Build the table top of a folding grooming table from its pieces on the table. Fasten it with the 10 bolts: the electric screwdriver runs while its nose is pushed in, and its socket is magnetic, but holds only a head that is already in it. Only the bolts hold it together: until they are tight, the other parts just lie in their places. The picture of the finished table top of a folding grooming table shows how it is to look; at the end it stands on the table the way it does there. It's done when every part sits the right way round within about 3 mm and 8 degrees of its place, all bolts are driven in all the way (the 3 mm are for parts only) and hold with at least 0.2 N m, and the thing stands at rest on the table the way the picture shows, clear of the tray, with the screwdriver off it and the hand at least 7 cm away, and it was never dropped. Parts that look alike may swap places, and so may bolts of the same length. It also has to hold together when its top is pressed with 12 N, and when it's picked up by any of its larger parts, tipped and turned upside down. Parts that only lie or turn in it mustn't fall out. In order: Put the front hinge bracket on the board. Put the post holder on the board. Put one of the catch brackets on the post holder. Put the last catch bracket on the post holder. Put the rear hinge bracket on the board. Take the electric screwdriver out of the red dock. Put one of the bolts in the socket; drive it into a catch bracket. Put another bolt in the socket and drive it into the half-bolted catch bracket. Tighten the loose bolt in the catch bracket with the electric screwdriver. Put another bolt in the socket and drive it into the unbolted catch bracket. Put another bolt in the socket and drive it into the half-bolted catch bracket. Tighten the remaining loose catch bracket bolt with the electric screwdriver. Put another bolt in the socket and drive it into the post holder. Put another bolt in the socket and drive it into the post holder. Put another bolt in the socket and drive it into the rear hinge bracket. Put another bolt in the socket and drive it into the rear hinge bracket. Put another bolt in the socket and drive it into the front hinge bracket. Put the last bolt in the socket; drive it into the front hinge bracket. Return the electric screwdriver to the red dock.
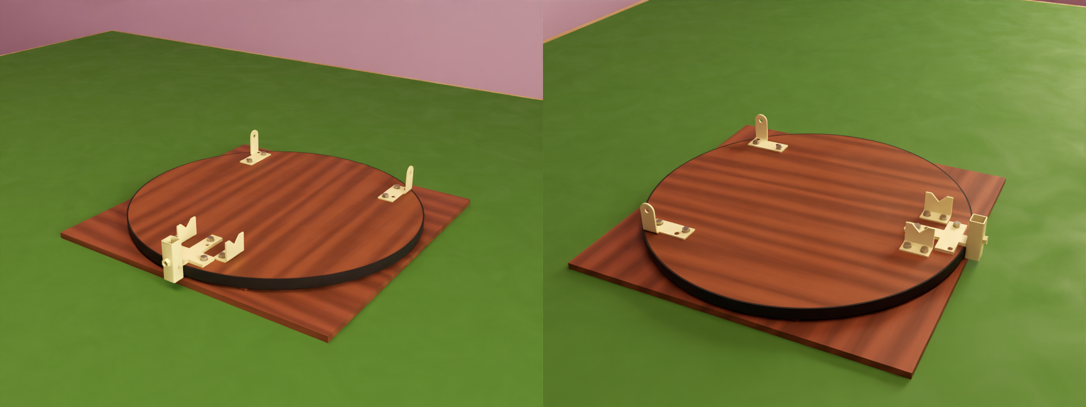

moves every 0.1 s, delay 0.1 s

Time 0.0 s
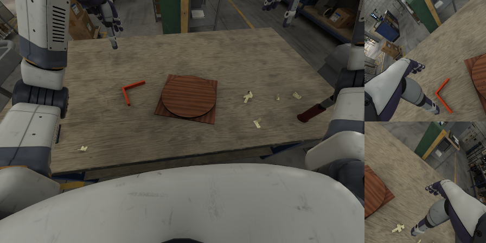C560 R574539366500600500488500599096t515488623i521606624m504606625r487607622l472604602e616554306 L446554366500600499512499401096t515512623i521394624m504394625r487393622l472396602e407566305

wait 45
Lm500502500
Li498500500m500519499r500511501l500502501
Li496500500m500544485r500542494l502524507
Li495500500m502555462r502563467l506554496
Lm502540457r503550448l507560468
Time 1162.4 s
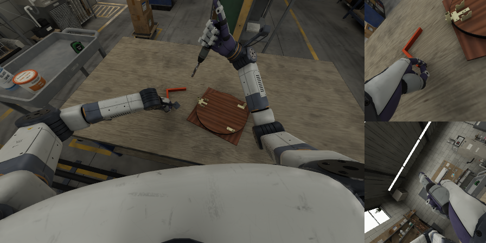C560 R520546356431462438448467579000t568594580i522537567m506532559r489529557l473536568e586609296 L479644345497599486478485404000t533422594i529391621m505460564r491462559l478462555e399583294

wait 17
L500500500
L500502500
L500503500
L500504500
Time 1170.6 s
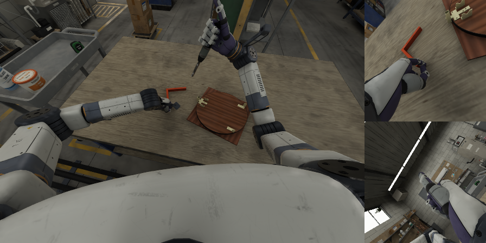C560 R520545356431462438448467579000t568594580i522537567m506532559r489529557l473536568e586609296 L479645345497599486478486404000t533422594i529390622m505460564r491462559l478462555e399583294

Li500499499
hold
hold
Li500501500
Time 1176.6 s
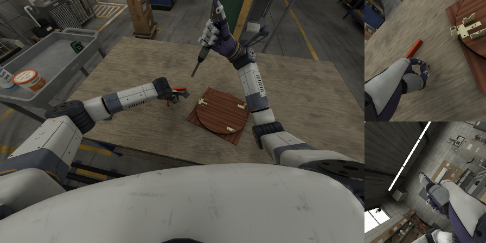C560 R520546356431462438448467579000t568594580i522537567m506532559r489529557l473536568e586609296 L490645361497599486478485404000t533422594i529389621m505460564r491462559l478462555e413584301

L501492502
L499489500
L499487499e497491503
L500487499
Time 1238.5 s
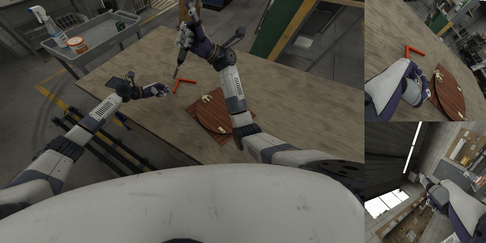C560 R498546353431463438447467578000t568594580i522537567m506532559r489529556l473536568e568614297 L485623363594522473478478405000t518460606i519447608m507455566r490459559l478459553e400603278

L492499490500507486500
L495499494500504492500t499498498
hold
L500500500500501499500
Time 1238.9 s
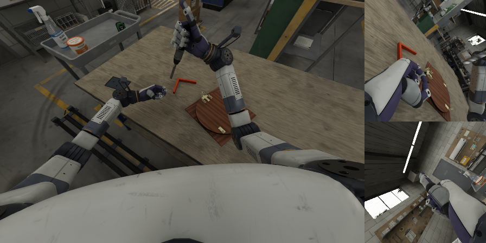C560 R495546353431463438447467578000t568594580i522537567m506532559r489529556l473536568e566614297 L482621359594506466467483407000t517460606i520448608m507455566r490459559l478459553e404609275

hold
L500500500
Lt501497499
hold
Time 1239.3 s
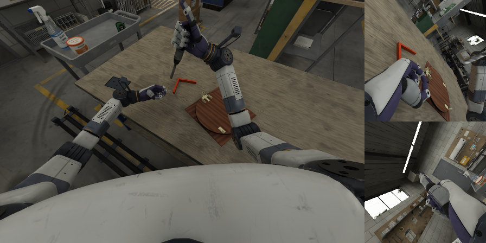C560 R495546353431463438447467578000t568594580i522537567m506532559r489529556l473536568e566614297 L482621359593506465466483407000t517460605i520448608m507455566r490459559l478459553e404609275

hold
hold
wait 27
Lt501497499
hold
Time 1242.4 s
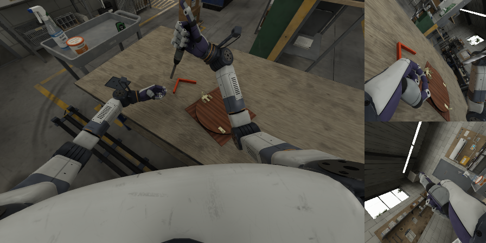C560 R496546353431463438447467578000t568594580i522537567m506532559r489529556l473536568e566614297 L482621359593506465466483407000t517460606i520448608m507455566r490459559l478459553e404609275

hold
hold
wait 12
Lt501497499
hold
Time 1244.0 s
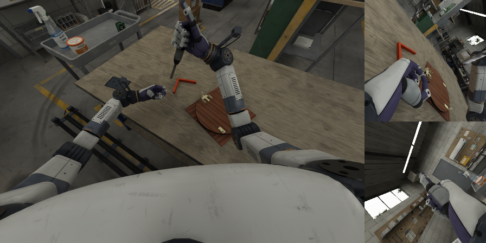C560 R496546353431463438447467578000t568594580i522537567m506532559r489529556l473536568e566614297 L482621359593506465466483407000t517460606i520447608m507455566r490459559l478459553e404609275

hold
hold
hold
hold
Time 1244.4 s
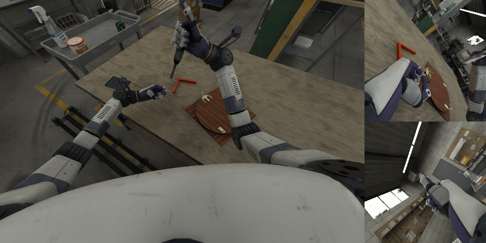C560 R496546353431463438447467578000t568594580i522537567m506532559r489529556l473536568e566614297 L482621359593506465466483407000t518460606i520447608m507455566r490459559l478459553e404609275

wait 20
Li500503499
R497506499500501500500e502502497 L500500500500498501500
R493515498500502500500e504505492 L500500499499494502500
R489524497499503500500e506507489 L500500498499494502500t501497498
R488528497499504500500
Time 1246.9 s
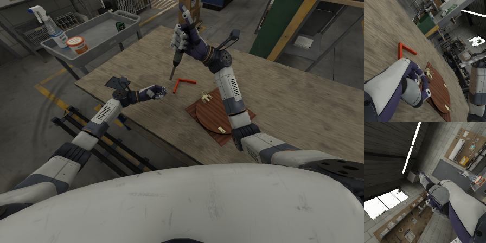C560 R494549353430463439448467579000t568594580i522537567m506532559r489529556l473536568e567615296 L482622360595507468470482406000t518460606i519448608m507455566r490459559l478459553e403609274

R488529497499504499500
R489526498499503499500
R491521499500502499500
R493515499500502500500
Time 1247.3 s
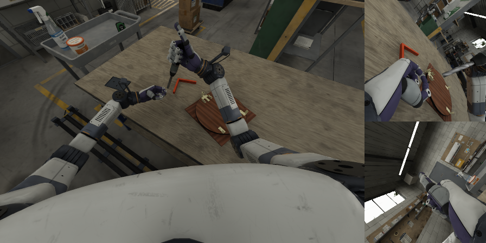C560 R489560352427462443452469582000t568594580i522537567m506532559r489529556l473536568e566619290 L482622359595508471472481406000t518460606i519448608m507455566r490459559l478459553e402609272

R496509499
hold
hold
hold
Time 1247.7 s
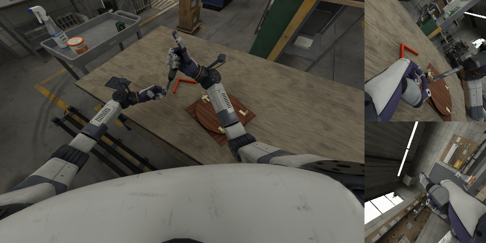C560 R487565352426461445454469583000t568594580i522537567m506532559r489529556l473536568e564621288 L482622359595508471472481406000t518460606i519448608m507455566r490459559l478459553e402609273

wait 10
Lt500497498
hold
hold
hold
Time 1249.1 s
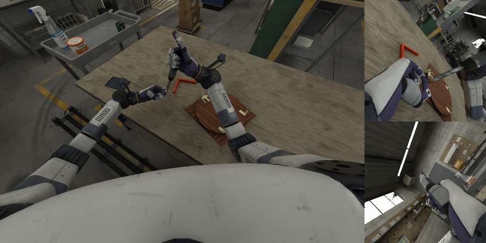C560 R488565352426461445454469583000t568594580i522537567m506532559r489529556l473536568e564621288 L482622359595508471472481406000t518460606i519448608m507455566r490459559l478459553e402609273

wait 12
Li501503498
hold
hold
Li500503498
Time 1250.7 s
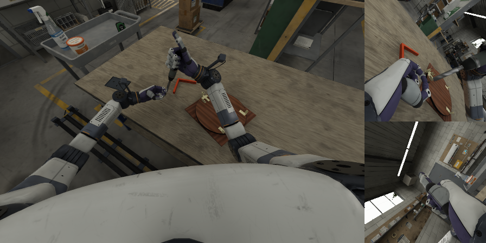C560 R488565352426461445454469583000t568594580i522537567m506532559r489529556l473536568e564621288 L482622359595508471472481406000t518460606i520448608m507455566r490459559l478459553e402609273

hold
hold
hold
hold
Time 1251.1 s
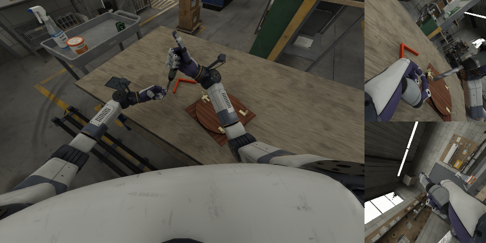C560 R488565352426461445454469583000t568594580i522537567m506532559r489529556l473536568e564621288 L482622359595508471472481406000t518460606i519448608m507455566r490459559l478459553e402609273

hold
L500498500
L500497501
L500496502
L501496501
L502496500
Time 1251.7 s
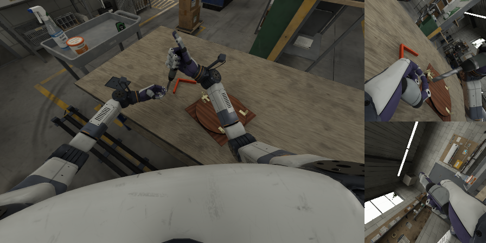C560 R488565352426461445454469583000t568594580i522537567m506532559r489529556l473536568e564621288 L482620360595508471472481406000t518460606i519448608m507455566r490459559l478459553e402609273

L501497500
L501497500
hold
L500498499
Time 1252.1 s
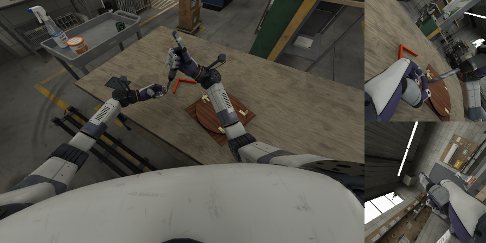C560 R488565352426461445454469583000t568594580i522537567m506532559r489529556l473536568e564621288 L483619360595508471472481406000t518460606i519448608m507455566r490459559l478459553e402608273

L500498499
hold
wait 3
L500500500t500497498
hold
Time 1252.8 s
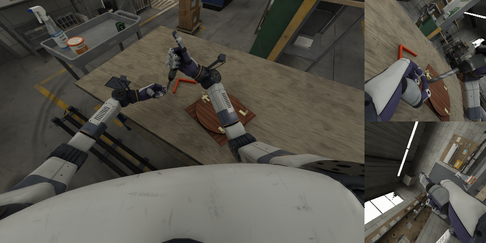C560 R488565352426461445454469583000t568594580i522537567m506532559r489529556l473536568e564621288 L483619360595508471472481406000t518460606i519448608m507455566r490459559l478459553e401608273

hold
hold
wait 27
Lt499497498
hold
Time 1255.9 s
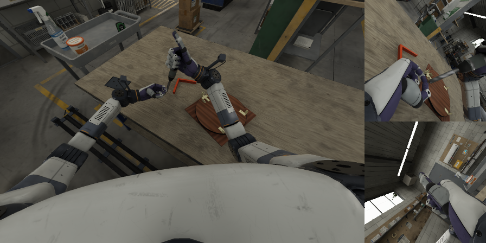C560 R488565352426461445454469583000t568594580i522537567m506532559r489529556l473536568e564621288 L483619360595508471472481406000t518460606i519448608m507455566r490459559l478459553e401608273

hold
hold
hold
hold
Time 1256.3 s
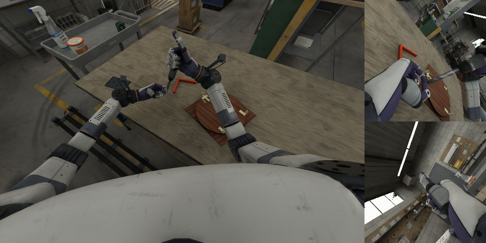C560 R488565352426461445454469583000t568594580i522537567m506532559r489529556l473536568e564621288 L483619360595508471472481406000t517460606i519448608m507455566r490459559l478459553e401608273

L501500500t501498499
L501499500
hold
hold
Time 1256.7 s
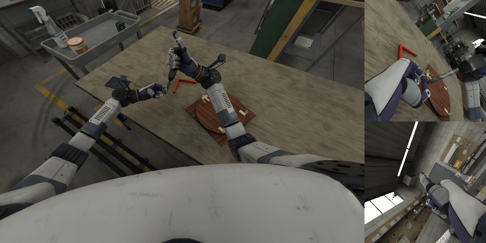C560 R488565352426461445454469583000t568594580i522537567m506532559r489529556l473536568e564621288 L483619360595508471472481406000t517460606i519448608m507455566r490459559l478459553e402608273

L501499500
L501498500
L501498499
L501498499
hold
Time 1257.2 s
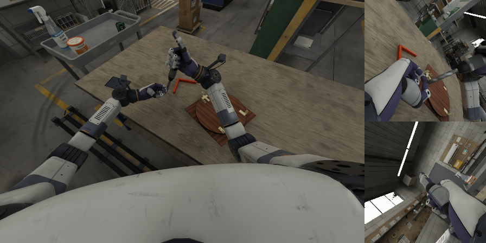C560 R488565352426461445454469583000t568594580i522537567m506532559r489529556l473536568e564621288 L483618360595508471472481406000t517460606i519448608m507455566r490459559l478459553e401608273

hold
hold
L500499500
hold
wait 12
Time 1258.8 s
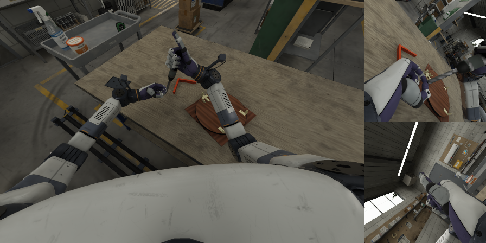C560 R487565352426461445454469583000t568594580i522537567m506532559r489529556l473536568e564621288 L483618360595508471472481406000t517460606i519448608m507455566r490459559l478459553e401608273

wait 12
Lt500499499i500502499
Lt501500500i500501500
Lt500502500i500498500
Lt500504500i500495500
hold
hold
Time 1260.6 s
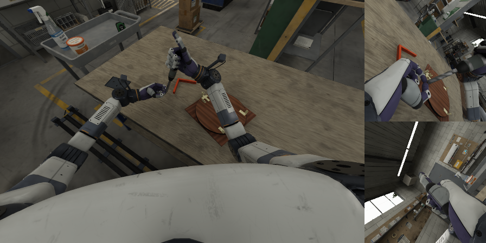C560 R488565352426461445454469583000t568594580i522537567m506532559r489529556l473536568e564621288 L483618360595508471472481406000t517463606i519445608m507455566r490459559l478459553e401608273

Li499498500m500501504r500500502l500500502
Lm500501505r500500503l500500503
Lm500500506r500500504l501502505
Lm500500504l501502503
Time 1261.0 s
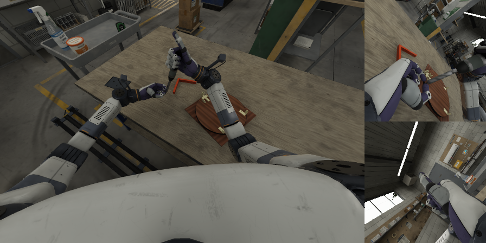C560 R488565352426461445454469583000t568594580i522537567m506532559r489529556l473536568e564621288 L483618360595508471472481406000t517464606i518442608m507457570r490459561l478459556e401608273

L498500501r500500502l500501503
L493499502m500500502r500500502
L485499504l500500501
L476501506r500501501
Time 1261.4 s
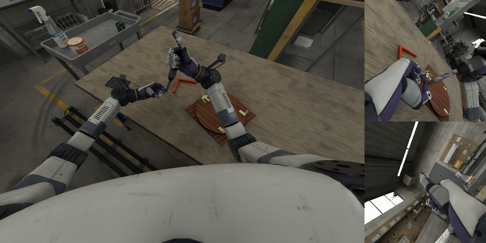C560 R488565352426461445454469583000t568594580i522537567m506532559r489529556l473536568e564621288 L481617360595508470472481406000t517464606i518442608m507457573r490459565l478461559e401608274

R505502502500501498500 L480500506501499505500r500501501
R516507506501503495500e520497501 L495495505503497513500
R530513511501505491500 L510489505505495522500t500499500i500502499
R540517516501506488500 L519485505506494530500t501497499i501504498m500500497r500500498l500500498
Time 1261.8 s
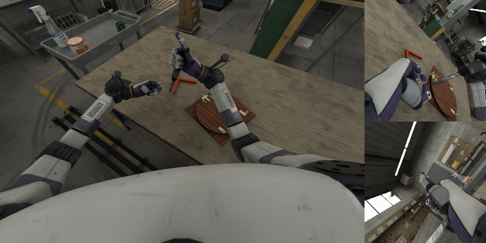C560 R492567354423465447455471584000t568594580i522537567m506532559r489529556l473536568e568621288 L477617363594520473477481405000t517464606i518442608m507456574r490460566l479461560e398604274

R544520518501506487500 L521483504507493534500r500500497l501500497
R545520519501506486500 L521482504508493535500m500500497r500500497
R543520518501506486500 L521483505508492534500i500501500m500500497r500500497l501500497
R541519516502506488500 L522484507507492533500t500499500m500500497r500500497
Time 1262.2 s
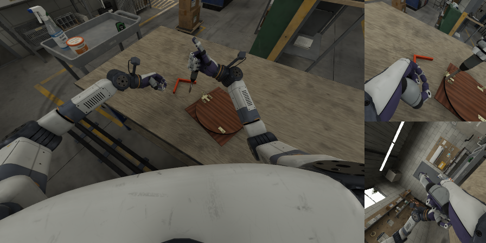C560 R509576361414480454458479588000t568594580i522537567m506532559r489529556l473536568e582617287 L484612365577563486495484401000t518462605i519445606m507456571r490460563l479461557e390587283

R532520512501505491500 L520486507507492530500t499501502i499498502m500501503r500499503l499500503
R519524507501503494500 L517488506506494527500
R507524503 L514490504505495523500m499500505r500500504
R501521501 L511492504504496518500l501500501
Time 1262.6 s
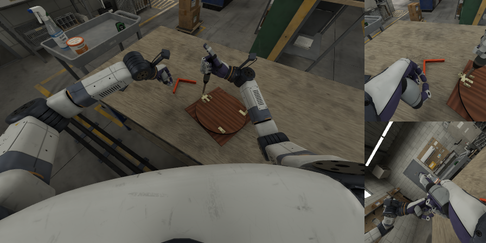C560 R520585366409490459461482590000t568594580i522537567m506532559r489529556l473536568e590614286 L490608368546589500509495401000t517462607i518444608m507457572r490459565l478461559e398577297

R500514500500500499500 L507495502502497511500
L503497501501499506500
hold
hold
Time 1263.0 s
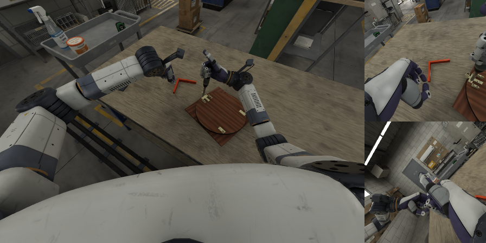C560 R520590366409490459461483590000t568594580i522537567m506532559r489529556l473536568e589616285 L492606369533594504513500401000t517463607i518443608m506457574r490460565l479461559e406573303

hold
hold
hold
hold
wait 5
